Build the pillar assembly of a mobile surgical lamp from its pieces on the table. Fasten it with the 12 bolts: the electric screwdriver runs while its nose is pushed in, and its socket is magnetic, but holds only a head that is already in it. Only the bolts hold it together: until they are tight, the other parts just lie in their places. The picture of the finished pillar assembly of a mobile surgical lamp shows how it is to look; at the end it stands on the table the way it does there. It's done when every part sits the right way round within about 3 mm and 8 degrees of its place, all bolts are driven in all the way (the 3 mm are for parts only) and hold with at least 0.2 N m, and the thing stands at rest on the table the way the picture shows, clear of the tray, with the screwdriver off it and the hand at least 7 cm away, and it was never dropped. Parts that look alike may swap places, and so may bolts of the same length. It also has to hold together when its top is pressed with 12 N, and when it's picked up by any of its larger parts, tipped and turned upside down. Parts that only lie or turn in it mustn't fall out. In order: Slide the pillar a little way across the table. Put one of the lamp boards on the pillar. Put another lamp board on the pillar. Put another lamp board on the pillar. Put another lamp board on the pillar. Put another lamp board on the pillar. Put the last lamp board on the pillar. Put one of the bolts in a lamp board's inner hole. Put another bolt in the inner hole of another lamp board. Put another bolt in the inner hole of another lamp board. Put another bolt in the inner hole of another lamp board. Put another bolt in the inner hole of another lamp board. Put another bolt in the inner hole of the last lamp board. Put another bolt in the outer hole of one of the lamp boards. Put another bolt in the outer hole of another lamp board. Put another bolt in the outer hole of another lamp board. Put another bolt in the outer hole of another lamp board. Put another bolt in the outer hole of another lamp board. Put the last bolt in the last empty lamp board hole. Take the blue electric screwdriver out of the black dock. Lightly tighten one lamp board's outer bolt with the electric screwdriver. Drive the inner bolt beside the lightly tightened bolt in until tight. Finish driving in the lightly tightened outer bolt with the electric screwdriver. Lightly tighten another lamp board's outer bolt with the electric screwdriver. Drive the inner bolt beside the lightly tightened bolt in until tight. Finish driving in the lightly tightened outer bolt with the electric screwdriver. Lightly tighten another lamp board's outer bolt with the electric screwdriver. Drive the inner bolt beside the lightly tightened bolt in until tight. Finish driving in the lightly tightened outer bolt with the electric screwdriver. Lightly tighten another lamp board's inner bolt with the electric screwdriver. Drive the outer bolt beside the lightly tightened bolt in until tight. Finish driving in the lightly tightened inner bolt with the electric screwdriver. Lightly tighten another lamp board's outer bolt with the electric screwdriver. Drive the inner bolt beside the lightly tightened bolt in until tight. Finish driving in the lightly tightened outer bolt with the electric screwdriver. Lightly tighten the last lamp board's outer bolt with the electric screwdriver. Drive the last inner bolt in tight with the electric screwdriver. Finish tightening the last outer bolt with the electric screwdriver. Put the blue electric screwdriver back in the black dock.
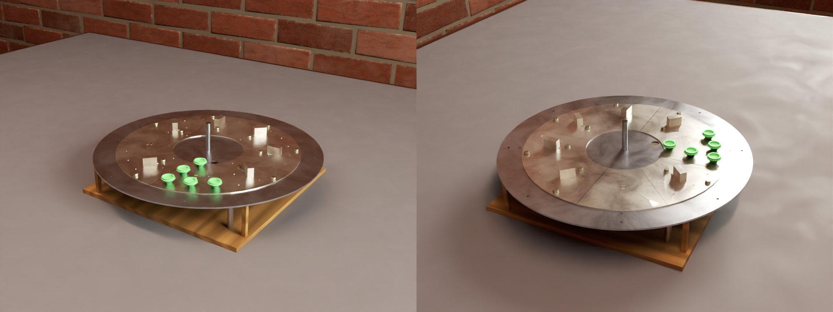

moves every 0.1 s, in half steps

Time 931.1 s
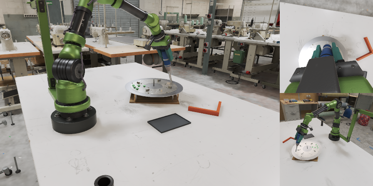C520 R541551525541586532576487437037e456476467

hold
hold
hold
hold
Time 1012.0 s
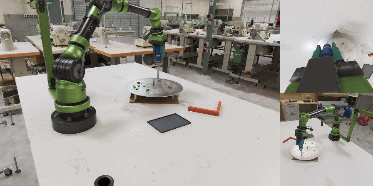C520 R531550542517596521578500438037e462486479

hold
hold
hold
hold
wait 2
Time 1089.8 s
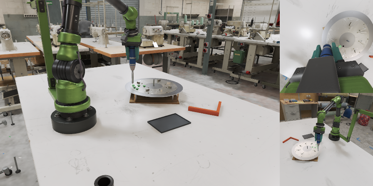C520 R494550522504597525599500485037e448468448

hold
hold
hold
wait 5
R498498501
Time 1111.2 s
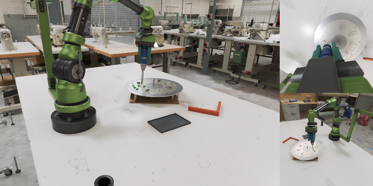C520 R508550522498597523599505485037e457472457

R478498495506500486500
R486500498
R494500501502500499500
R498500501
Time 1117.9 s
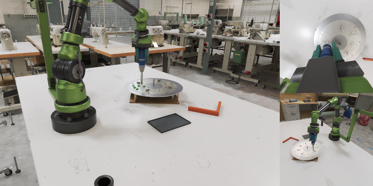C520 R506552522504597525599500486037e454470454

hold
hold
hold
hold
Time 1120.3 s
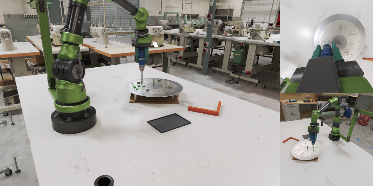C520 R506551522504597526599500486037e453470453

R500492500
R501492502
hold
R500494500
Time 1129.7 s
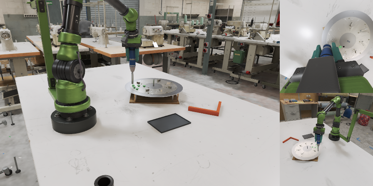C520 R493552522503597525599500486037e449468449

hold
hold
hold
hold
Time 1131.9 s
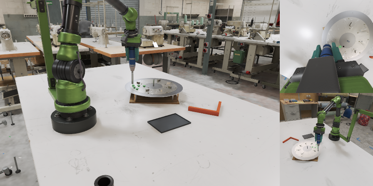C520 R493551522504597525599500486037e449468448

R499492498
hold
R501492502
R502492504
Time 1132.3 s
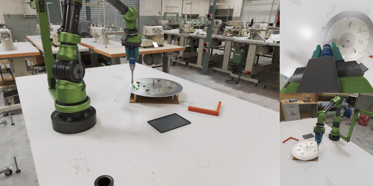C520 R493551522504597525599500486037e449468448

hold
R500494500
hold
R498496501
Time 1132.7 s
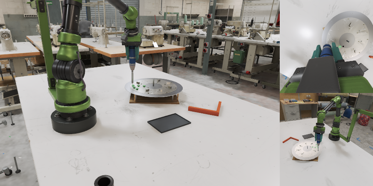C520 R493550522504597525599500486037e449468448

hold
R499498498
hold
R502496499
hold
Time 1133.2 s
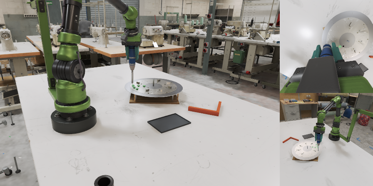C520 R493550522504597525599500486037e449467448

hold
hold
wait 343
R500496500
R500492500
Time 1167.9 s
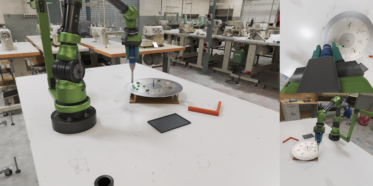C520 R493549522504597525599500485037e449467448

R499484498
R501478497500502500500
R507476488498504501500
R513476476497506504500
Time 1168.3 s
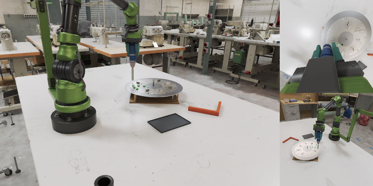C520 R494545520503597524599501484037e448467446

R521478452497512508500
R529482428496516511500
R530488412496520511500
R529492404495524513500
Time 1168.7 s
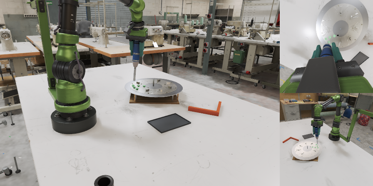C520 R499542507500597522596507473037e447466440

R527492400496524515500
R525490401498526514500
R524492399498526514500
R523492397500526513500
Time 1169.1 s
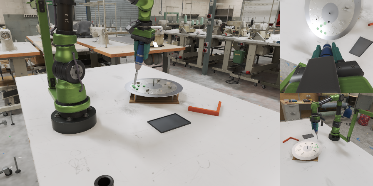C520 R505540482492597522586518453037e445465432

R523492397499526512500
R520490399499528512500
R520490399501528511500
R521492396502528508500
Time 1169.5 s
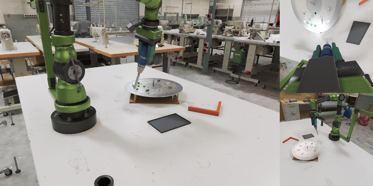C520 R510539460490596525573525436037e442465427

R519494397501528506500
R514492397498528505500e497500484
R510492397498528505500
R506492399500528504500
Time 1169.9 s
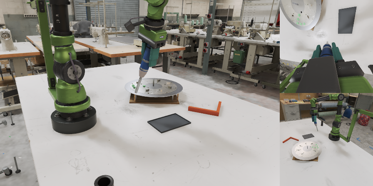C520 R512537437491596528557527423037e441465425

R503496396499530503500
R501500397498530501500
R499500398498530501500
R499498398496530500500
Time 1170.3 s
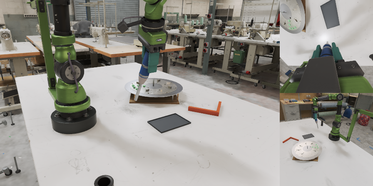C520 R512537418496596529540528413037e442465425

R496498397495528498500
R491498395495528498500
R485498396494530496500
R481500398491532495500
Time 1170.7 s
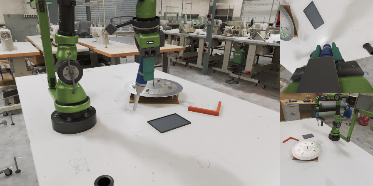C520 R510537392505597524517523404037e448465427

R479500399491530495500
R480496396488530495500
R480494396488530495500
R479494394488530493500
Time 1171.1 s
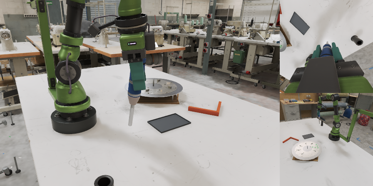C520 R505537369514598514496515401037e457467428

R476496392486530494500
R473496391486528494500
R469498395486528494500e550520466
R464502400486528494500
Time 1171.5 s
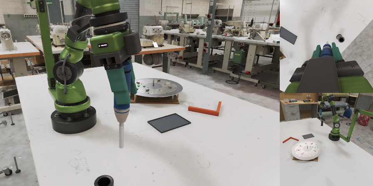C520 R498536346521598500475506403037e469471422

R465502410488524493500
R467500423490520494500
R474500442492516497500
R482500464495510498500
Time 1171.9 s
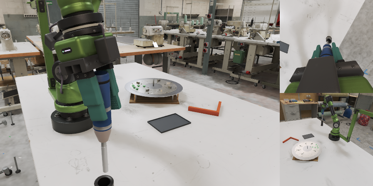C520 R492537331523597491461500408037e473474414

R492500484497504499500
hold
R500498500
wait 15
R500500500
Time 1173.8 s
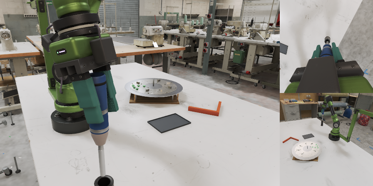C520 R491537330523597490461500408037e474475413

R500510500
R501522502
R501534502
R501540502e517508498
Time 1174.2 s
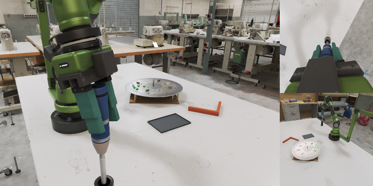C520 R491543330524597490461500408037e475475413

R501540502
R501538502
R498534501
R497530499
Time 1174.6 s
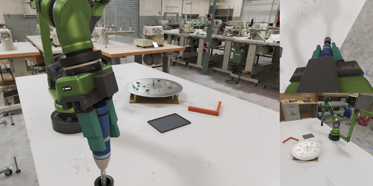C520 R491551330523597490461500408037e478477412

R498528501
R498526501
R500522500
R500520500
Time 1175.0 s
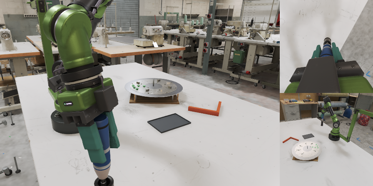C520 R491557330523597490461500408037e479478410

R500518500
R500516500
R500512500
R500510500
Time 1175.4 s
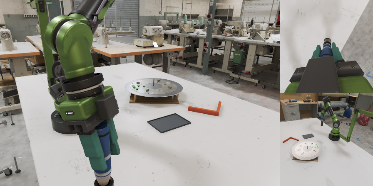C520 R491561330523597490461500408037e480479409

R500508500
R500504500
hold
R498500501
hold
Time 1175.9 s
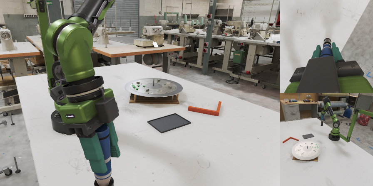C520 R491562330524597490461500408037e480480409

hold
hold
hold
R500502500501502502523
hold
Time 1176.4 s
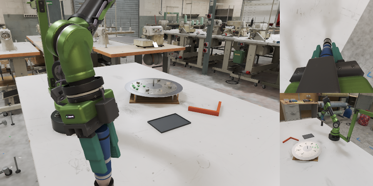C520 R491562330523597489460500408037e480480409

R498500501
hold
R500498500500498500500
hold
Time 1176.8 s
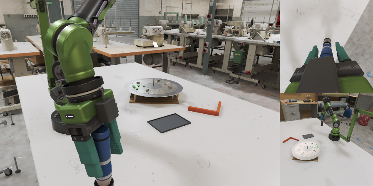C520 R491562330523597490460500408060e480480409

hold
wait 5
R498496501
R498488501
R495474504
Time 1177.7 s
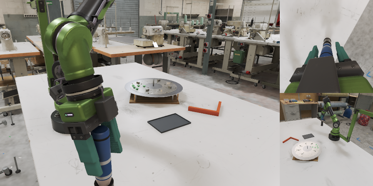C520 R491561330523597490460500408060e480479409

R492458506e488486517
R487442506
R484432508
R482432509
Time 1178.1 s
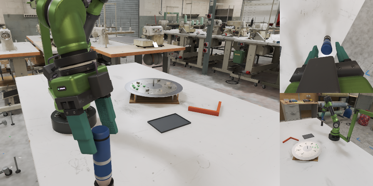C520 R488549332523597489461499408060e475475413

R484440508
R487454506
R493468504
R498484501
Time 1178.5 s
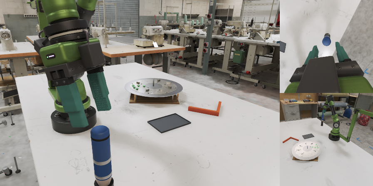C520 R485539333523597490461500408060e470472416

hold
hold
hold
R498500501
hold
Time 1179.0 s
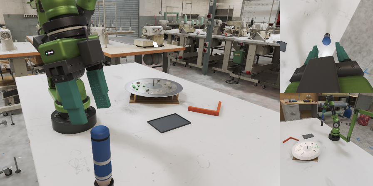C520 R485538333523597490461500408060e470472416

R500500500
hold
hold
hold
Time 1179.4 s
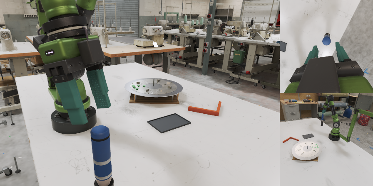C520 R485538333523597490461500408060e470472416

hold
hold
hold
hold
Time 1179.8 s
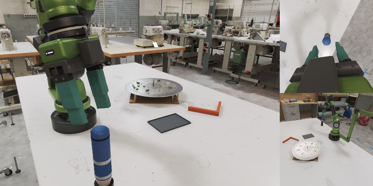C520 R485538333523597490461500408060e470472416

done
